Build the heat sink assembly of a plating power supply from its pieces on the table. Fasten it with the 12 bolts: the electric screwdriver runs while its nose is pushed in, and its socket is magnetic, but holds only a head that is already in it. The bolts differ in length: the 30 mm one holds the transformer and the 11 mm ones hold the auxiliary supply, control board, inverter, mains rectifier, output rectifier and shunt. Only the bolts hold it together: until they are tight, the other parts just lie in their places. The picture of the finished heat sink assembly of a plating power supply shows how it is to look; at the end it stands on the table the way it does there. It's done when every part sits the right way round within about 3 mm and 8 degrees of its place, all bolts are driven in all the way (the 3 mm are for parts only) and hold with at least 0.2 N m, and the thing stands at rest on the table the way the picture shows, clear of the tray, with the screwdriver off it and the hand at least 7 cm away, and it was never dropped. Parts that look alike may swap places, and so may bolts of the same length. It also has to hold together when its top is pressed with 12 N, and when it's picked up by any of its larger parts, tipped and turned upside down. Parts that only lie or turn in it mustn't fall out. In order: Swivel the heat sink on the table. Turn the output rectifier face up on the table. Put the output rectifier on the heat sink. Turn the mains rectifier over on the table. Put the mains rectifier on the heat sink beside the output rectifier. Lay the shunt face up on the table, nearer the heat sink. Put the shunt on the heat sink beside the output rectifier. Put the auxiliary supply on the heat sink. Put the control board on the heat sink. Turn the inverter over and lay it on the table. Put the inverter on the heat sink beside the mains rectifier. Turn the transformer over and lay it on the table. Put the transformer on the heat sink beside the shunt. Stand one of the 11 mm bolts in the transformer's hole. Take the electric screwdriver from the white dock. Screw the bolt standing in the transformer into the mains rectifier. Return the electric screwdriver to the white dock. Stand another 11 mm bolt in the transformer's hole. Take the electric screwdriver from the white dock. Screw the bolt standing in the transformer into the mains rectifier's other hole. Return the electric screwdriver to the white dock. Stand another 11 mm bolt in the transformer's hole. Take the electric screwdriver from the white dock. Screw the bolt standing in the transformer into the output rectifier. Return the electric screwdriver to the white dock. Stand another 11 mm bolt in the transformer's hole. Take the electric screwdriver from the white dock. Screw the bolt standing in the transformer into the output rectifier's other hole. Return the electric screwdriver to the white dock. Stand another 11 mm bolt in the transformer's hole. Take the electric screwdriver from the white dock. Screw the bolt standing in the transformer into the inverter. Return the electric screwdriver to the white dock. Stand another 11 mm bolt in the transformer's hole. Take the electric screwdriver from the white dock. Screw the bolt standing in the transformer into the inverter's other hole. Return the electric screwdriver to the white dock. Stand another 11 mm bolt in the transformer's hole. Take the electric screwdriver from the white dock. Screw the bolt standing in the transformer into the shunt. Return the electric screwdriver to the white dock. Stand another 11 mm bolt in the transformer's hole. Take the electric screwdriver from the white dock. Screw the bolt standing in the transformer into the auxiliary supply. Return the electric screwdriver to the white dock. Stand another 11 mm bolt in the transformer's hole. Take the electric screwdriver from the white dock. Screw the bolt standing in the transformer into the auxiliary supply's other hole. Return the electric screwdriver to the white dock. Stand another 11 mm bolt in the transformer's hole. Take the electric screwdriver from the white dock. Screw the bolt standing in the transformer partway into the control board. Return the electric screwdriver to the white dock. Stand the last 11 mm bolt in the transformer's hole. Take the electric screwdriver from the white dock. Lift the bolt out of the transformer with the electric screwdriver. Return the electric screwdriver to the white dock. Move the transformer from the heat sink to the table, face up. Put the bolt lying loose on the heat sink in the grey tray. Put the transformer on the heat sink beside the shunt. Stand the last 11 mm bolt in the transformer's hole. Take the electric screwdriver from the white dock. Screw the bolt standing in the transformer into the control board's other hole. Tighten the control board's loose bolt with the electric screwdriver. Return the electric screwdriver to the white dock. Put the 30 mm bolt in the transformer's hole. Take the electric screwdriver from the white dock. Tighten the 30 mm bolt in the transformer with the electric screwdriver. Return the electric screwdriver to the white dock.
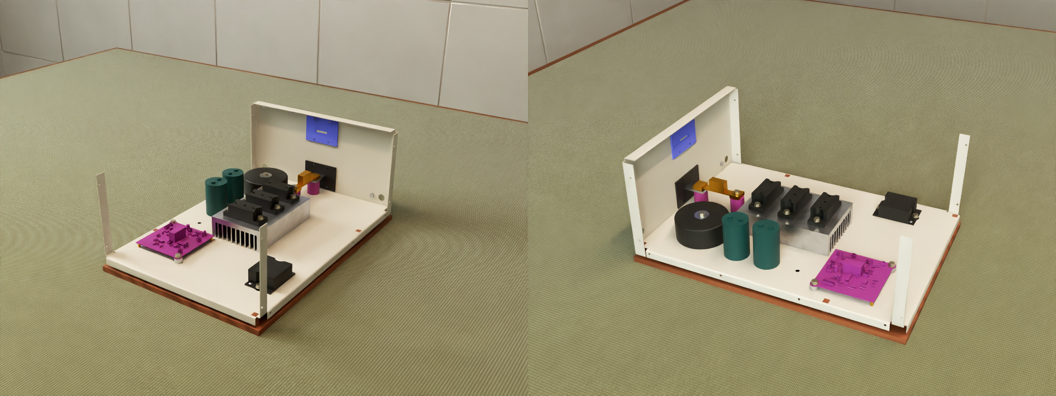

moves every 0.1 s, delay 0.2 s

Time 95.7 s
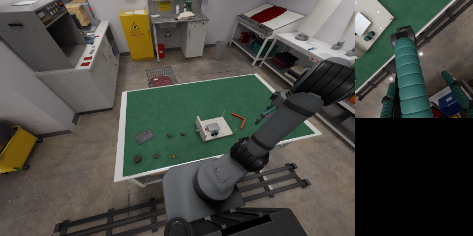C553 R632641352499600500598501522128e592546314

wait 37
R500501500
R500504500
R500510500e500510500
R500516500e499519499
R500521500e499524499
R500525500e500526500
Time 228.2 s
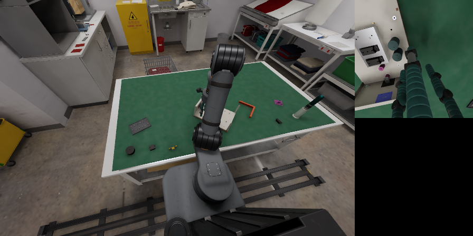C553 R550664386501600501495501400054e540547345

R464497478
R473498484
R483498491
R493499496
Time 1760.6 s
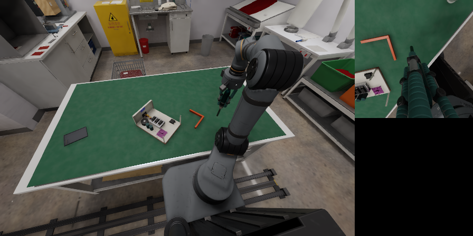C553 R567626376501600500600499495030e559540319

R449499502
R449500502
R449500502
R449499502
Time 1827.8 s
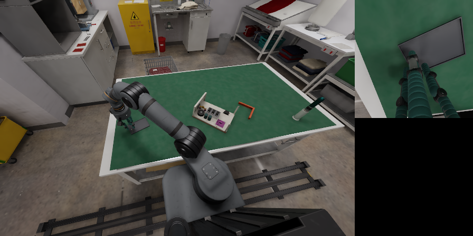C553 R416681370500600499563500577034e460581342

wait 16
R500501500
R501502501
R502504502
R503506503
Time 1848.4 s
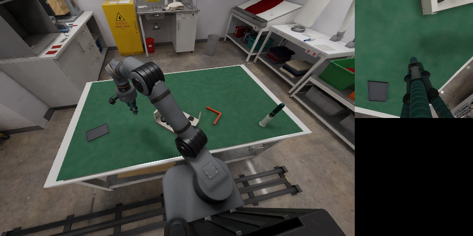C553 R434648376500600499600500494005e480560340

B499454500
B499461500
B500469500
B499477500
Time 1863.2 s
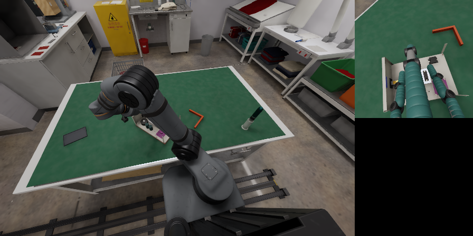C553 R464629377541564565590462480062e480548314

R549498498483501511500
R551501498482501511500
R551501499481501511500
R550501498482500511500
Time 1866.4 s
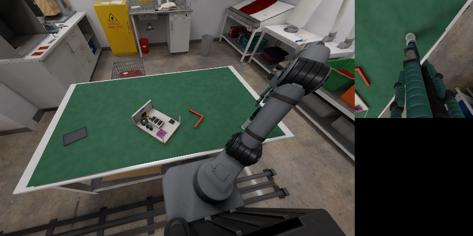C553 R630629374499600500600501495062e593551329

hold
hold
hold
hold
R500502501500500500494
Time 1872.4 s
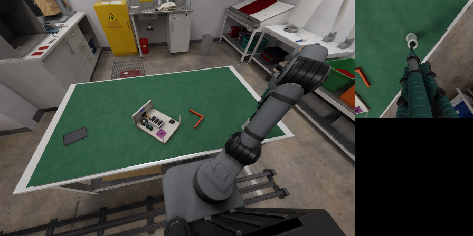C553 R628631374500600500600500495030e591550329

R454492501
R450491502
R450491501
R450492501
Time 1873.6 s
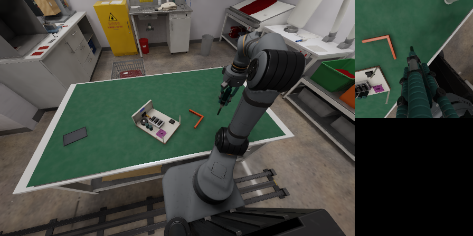C553 R567622376500600500600500494030e559540318

R450498502
R450499502
R450499502
R450499502
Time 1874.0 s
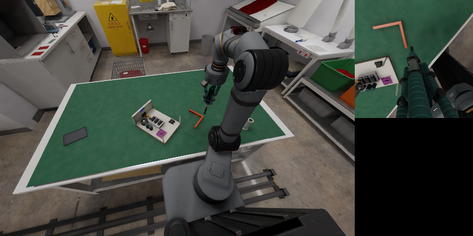C553 R545621377500600500600500494030e550539318

R450499502
R450499502
R449499502
R449500502501500500500
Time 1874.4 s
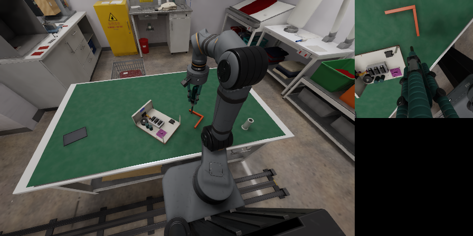C553 R523621377500600499600500494030e541540321

R450501502
R450503502
R452506502
R453509502
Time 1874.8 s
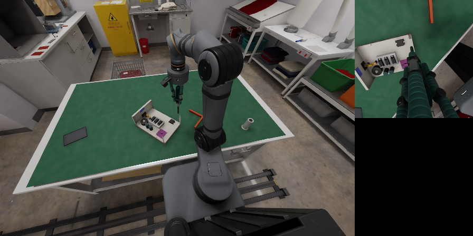C553 R501622378501600500600499494030e529541326

R452512502
R452514502
R452515502
R452515502
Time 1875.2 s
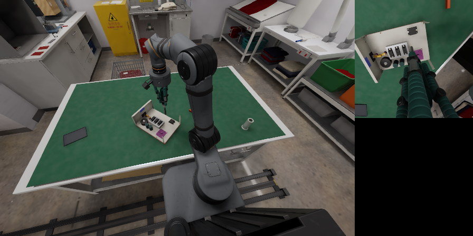C553 R479627379501600500600499494030e515543332

R453515502
R454515502
R454515502
R457515502
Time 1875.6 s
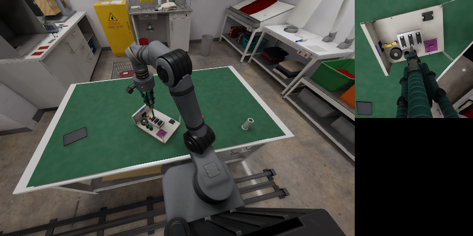C553 R458634379502600499600498494030e499549337

R465514503
R475512502
R487508502
R496504502
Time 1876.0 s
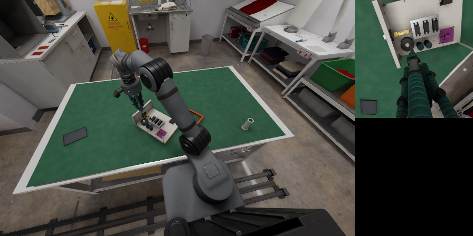C553 R441641380502600500600498494030e484558341

R500501501
hold
hold
hold
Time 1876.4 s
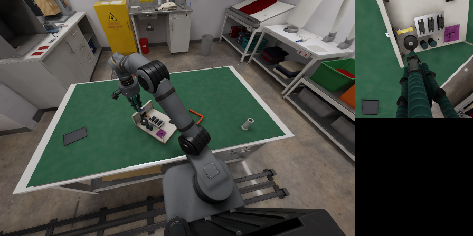C553 R439643380501600500600499494030e481560342

hold
hold
R500499500
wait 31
R501500500
R501502501
R501503502
R501504502
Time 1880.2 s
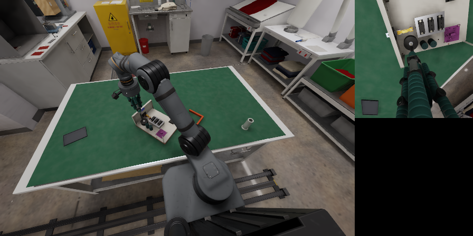C553 R439643381501600500600499494030e482560342

R502504501
R502504501500499499500
R501503501
R500502501500500500500
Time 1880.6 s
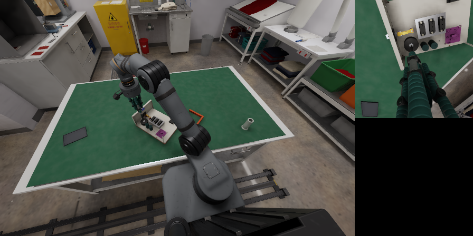C553 R439645381501600500600499494030e482560342

hold
R501500499
hold
R500500500
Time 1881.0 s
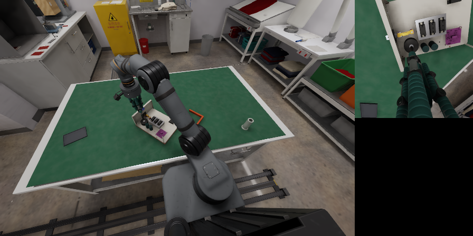C553 R439646382501600500600499495030e481561343

R500500500
R500501500
hold
R500500500
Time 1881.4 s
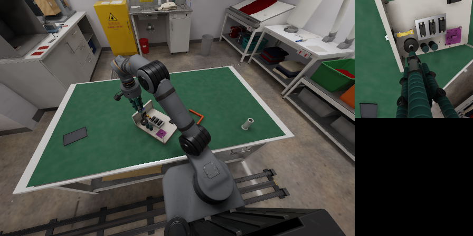C553 R440647382501600500600499495030e481561343

R500499500
hold
hold
hold
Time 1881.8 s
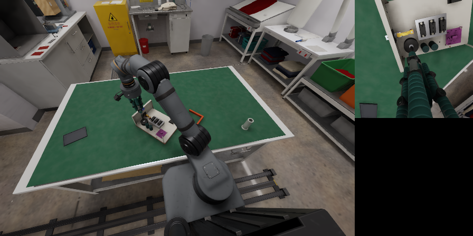C553 R439647382501600500600499495030e481561343

hold
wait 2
R500502500
R500504500
hold
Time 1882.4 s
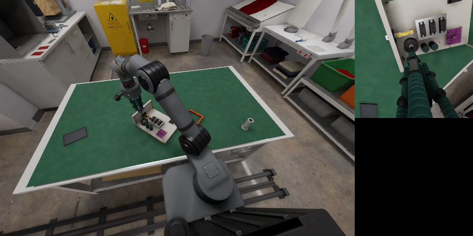C553 R439647382501600500600499495030e481561343

hold
hold
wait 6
R501503500
R501504500
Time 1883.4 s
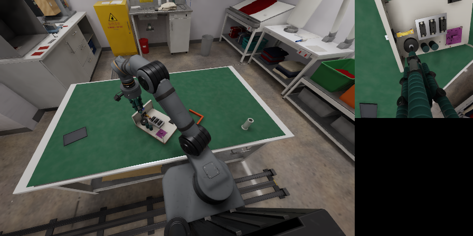C553 R439647382501600500600499495030e481561343

hold
hold
hold
hold
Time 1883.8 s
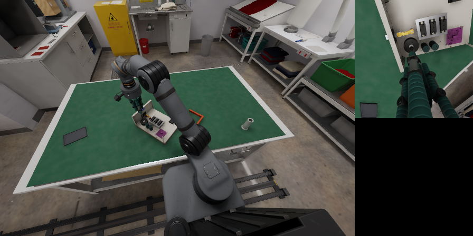C553 R439648382501600500600499495030e481561343

hold
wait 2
R500502501
hold
hold
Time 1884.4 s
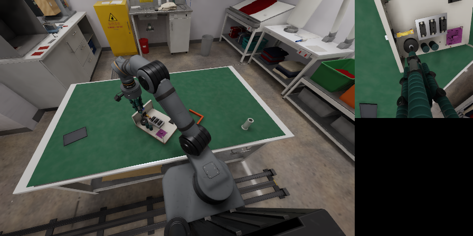C553 R439648382501600500600499495030e481561343

R500501500
R501498500
R501496500
R500496500
hold
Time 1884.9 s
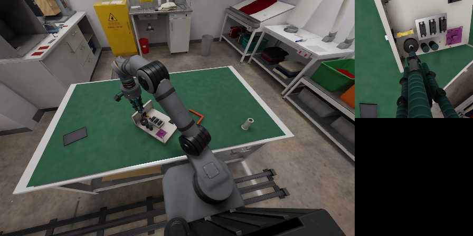C553 R439648381501600500600499495030e481561343

R499499500
R498499501
hold
hold
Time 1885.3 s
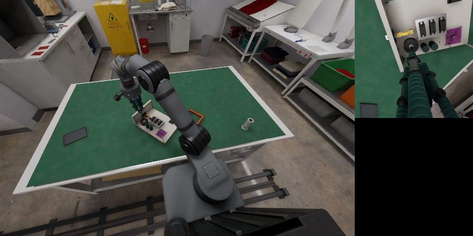C553 R439647381502600500600498495030e481561343

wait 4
R500500500
hold
R500501500
hold
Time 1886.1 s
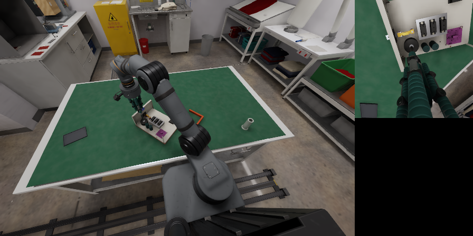C553 R439647382501600500600499495030e481561343

R500500500
R500500500
hold
R500499500
hold
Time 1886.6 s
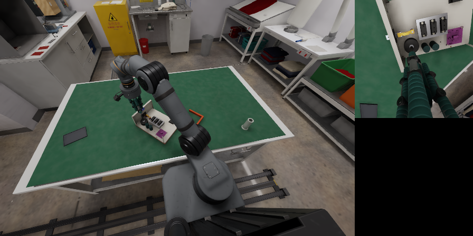C553 R439648382502600500600498495030e481562343

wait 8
R501498500
R501497499
R502498498
hold
hold
R500499500
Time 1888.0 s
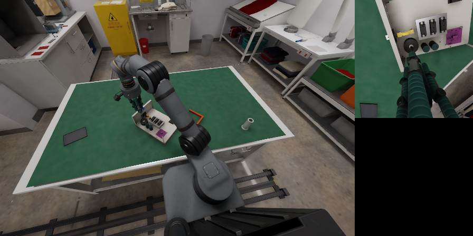C553 R439647382501600500600499495030e481561343

hold
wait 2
R500500500
hold
R500500500
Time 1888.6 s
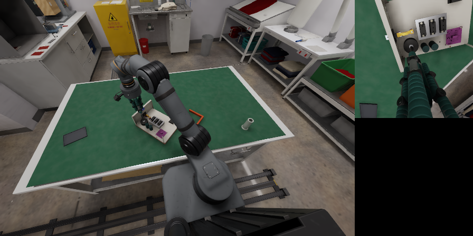C553 R439647381501600500600499495030e481561343

R500500500
R500501500
hold
R500499500
hold
